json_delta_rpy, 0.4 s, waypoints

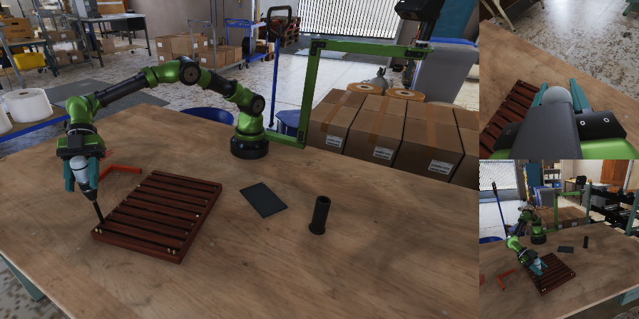R 641 -115 194, 57 57 -59, 71 -71 0, 41. Camera 871 459 586, -72 -42 -54, -51 86 1

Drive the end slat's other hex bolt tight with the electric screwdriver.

{"arm": {"position": {"x": 0.2, "y": 0.3, "z": -4.8}, "rotation": {"roll": 0.3, "pitch": -0.1, "yaw": -0.4}, "grip": 0.34}}
